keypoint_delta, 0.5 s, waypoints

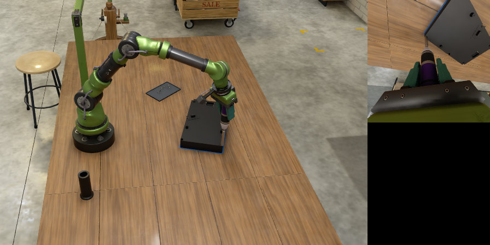R 189 945 1296, 22 96 19, -62 -1 78, 40. Camera 1902, 2 61 79, 100 -3 0

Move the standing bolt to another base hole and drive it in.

R499498501495500508507500492
